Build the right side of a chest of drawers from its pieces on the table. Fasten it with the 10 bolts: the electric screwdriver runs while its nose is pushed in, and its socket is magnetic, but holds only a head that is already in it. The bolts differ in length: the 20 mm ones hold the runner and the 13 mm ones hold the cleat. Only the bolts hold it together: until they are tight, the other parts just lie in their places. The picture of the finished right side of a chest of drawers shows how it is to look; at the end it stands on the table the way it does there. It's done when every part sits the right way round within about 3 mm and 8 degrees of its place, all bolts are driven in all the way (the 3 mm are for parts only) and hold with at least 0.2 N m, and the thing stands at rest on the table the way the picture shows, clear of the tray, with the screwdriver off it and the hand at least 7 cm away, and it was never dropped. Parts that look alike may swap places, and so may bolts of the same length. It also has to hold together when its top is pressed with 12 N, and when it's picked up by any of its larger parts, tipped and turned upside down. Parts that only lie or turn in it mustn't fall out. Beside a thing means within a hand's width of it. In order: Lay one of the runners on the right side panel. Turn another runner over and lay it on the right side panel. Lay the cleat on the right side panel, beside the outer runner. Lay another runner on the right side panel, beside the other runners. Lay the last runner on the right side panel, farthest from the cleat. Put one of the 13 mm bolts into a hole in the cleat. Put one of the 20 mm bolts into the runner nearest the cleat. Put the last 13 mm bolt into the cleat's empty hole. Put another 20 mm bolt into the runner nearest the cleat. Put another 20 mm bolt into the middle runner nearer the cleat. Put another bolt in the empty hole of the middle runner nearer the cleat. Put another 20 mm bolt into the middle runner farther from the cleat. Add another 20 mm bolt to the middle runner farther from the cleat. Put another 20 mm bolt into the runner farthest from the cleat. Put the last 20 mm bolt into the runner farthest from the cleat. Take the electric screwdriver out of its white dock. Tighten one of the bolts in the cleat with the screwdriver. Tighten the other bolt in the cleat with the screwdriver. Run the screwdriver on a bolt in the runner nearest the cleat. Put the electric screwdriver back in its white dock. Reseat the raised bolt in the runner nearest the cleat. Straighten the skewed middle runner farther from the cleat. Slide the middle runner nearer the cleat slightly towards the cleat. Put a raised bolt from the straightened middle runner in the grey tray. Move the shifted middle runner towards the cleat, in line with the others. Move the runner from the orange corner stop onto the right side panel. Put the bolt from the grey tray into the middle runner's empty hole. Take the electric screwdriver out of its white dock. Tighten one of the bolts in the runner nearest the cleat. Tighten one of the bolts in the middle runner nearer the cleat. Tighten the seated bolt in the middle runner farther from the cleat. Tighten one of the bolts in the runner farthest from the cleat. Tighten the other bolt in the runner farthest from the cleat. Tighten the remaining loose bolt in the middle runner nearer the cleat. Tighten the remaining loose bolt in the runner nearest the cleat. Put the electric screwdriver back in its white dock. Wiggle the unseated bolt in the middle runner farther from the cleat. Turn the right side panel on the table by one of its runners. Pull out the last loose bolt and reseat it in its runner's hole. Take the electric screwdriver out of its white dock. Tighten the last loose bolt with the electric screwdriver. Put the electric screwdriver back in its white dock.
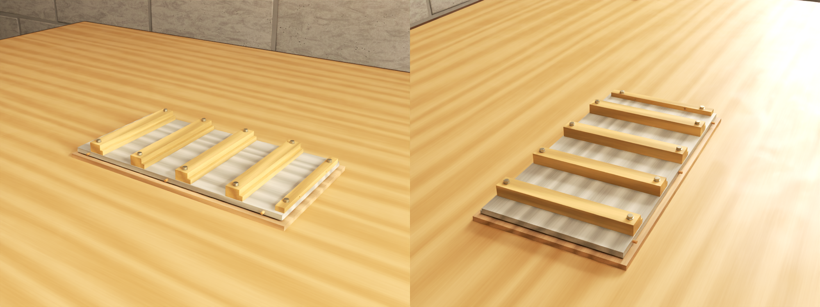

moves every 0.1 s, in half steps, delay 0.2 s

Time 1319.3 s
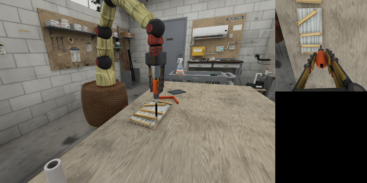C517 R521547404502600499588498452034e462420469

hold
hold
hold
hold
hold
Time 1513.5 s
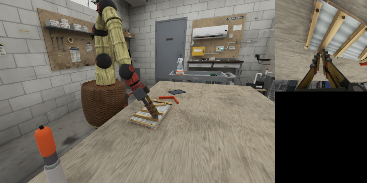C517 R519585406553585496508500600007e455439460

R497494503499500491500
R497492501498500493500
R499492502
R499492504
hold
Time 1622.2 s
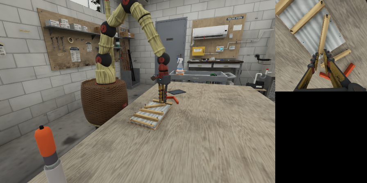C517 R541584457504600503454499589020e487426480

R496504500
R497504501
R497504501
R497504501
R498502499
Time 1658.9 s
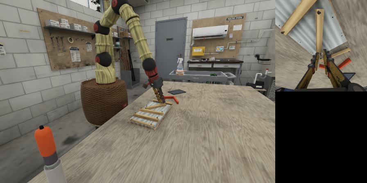C517 R539584457535592519454500589019e473430475

R500490504493500512500
R501492503491500518500
R502494501490500522500
R502494501489500524500
R501494503490500520500
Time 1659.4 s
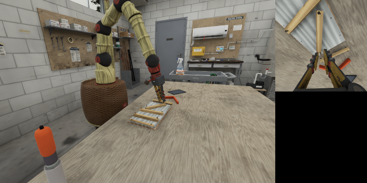C517 R540582457526596514454500589020e476426477

R499496502492500514500
hold
R498496499
R496496499500500500500
hold
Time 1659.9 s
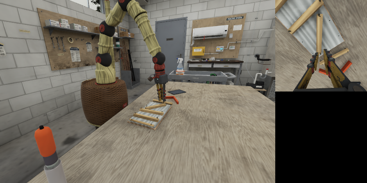C517 R540582458513599507454500589020e482424479

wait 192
R498496499
R498492499
R497484497500502500503
R491476495499510504500
R484470492498524506500
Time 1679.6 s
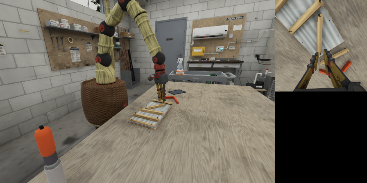C517 R540581457513599507454499589020e482423479

R474468490496540509500
R467472485496558509495
R463480484498574510500
R465486485499586508500
R471490487500592504506
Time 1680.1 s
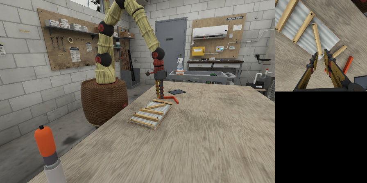C517 R535575455509600502481500598023e477419482

R475494488500594500500
R476496491499594497500
R476496489499594497500
R476496489498594499500
R476498489498594499500
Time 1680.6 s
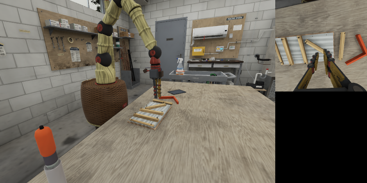C517 R528573452506600497560499580018e473417482

R478498491498594499500
R476498491496594500500
R474498490493592502500
R472500489489586502500
R471502487483576504500
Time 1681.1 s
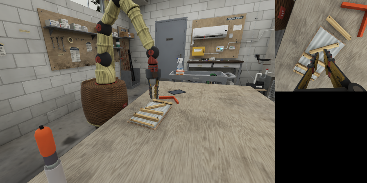C517 R522573449501600491600499506018e471416483

R469506486477566509500
R471512487475554514500
R473516487477542515500
R482520491483526511500
R487520495491514507500
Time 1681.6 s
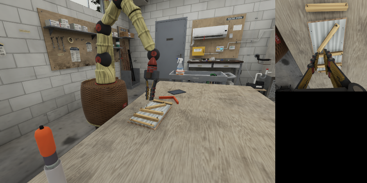C517 R515575446486597479582500443019e474419484

R493516497
R496510499
hold
hold
R497498501
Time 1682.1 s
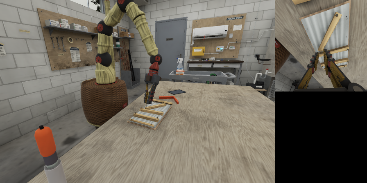C517 R512580444477594474574500433018e480424483

hold
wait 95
R498496499500500500496
R499500497
R499506497497500501495
R498510499497500501505
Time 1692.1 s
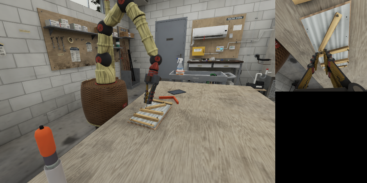C517 R512580445477594474574500433018e481424483

R500512500497500501500
R498512499
R496510500
R496506500
R497502501
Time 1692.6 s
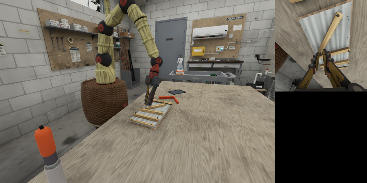C517 R513583444476593472574499433014e483427483

R498500499
hold
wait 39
R500498500
R500498500500500500493
hold
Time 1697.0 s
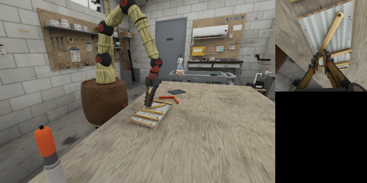C517 R513585445476593472574499433013e484427483

hold
hold
hold
hold
hold
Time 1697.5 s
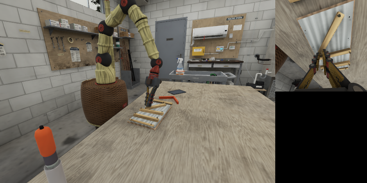C517 R513585445476593472574499433007e484427483

R498496499500500500497
hold
hold
hold
hold
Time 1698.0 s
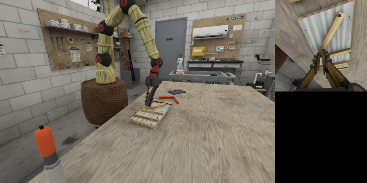C517 R513585445476593472574499433006e484427483

hold
hold
hold
hold
hold
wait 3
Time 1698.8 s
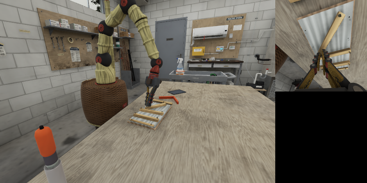C517 R513585445476593472574499433006e484427483

hold
hold
hold
hold
hold
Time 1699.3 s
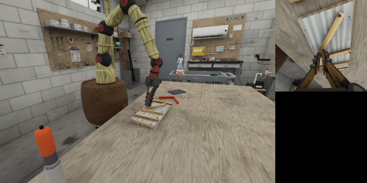C517 R513585445476593472574499433006e484427483

hold
hold
hold
hold
hold
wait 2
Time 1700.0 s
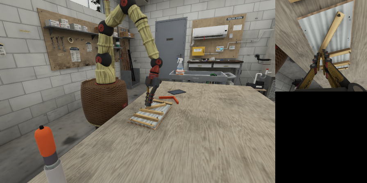C517 R513585445476593472574499433006e484427483

hold
hold
hold
hold
hold
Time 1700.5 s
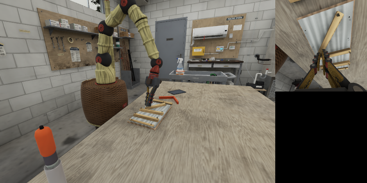C517 R513585445476593472574499433006e484427483

hold
hold
hold
hold
hold
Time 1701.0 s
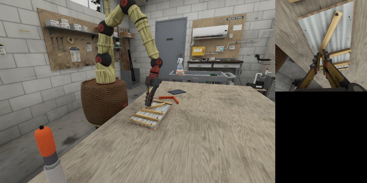C517 R513585445476593472574499433006e484427483

hold
hold
hold
hold
hold
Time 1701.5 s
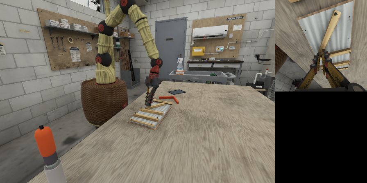C517 R513585445476593472574499433006e484427483

hold
hold
hold
hold
hold
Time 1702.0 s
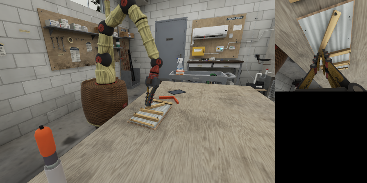C517 R513585445476593472574499433006e484427483

R498498499499500502500
R498500499497500503500
R498500499494500504500
R497500501493500508500
R497500501490500509500
R497500501490500509500
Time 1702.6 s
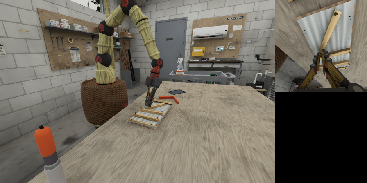C517 R513585444473592470574499433006e485428483

R498500499490500509500
R498498499490500509500
R498498499490500509500
R500498500490500509500
R498498499491500507500
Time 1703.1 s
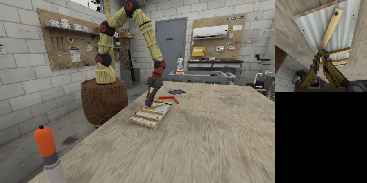C517 R513585445466586462574500433006e490432485

R496498500493500508500
R496498500
hold
hold
hold
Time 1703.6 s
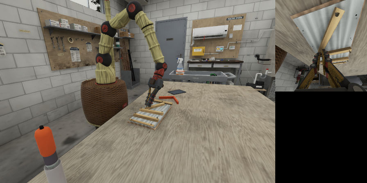C517 R513585445462582457574500433006e494434487

hold
hold
hold
hold
hold
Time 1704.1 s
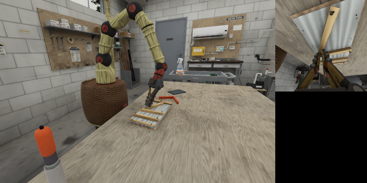C517 R513585445461582457574500433006e494434487

hold
hold
R498496499
R498494499
R498492499
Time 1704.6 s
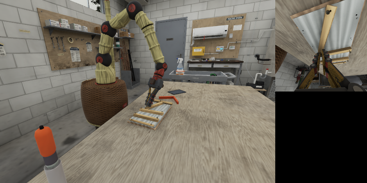C517 R513585445461582457574500433006e494434487

R498492499
hold
hold
hold
hold
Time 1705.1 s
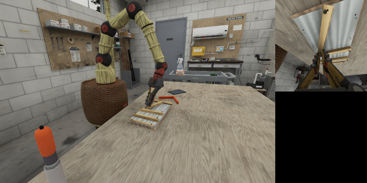C517 R513584445461582457574500433006e494434488

hold
hold
hold
hold
hold
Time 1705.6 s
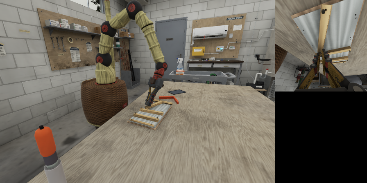C517 R513584445461582457574500433006e494434488

hold
hold
hold
hold
hold
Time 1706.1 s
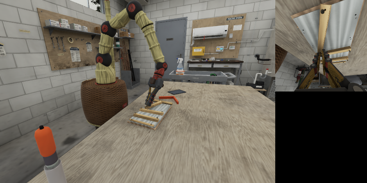C517 R513584445461582457574500433006e494434488

hold
hold
hold
hold
hold
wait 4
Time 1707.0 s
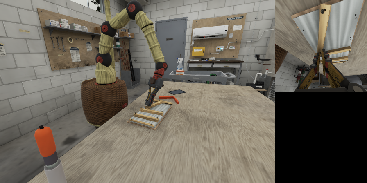C517 R513584445461582457574500433006e494434488

hold
hold
hold
hold
hold
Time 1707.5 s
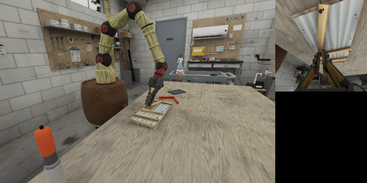C517 R513584445461582457574500433006e494434488

hold
hold
hold
hold
hold
hold
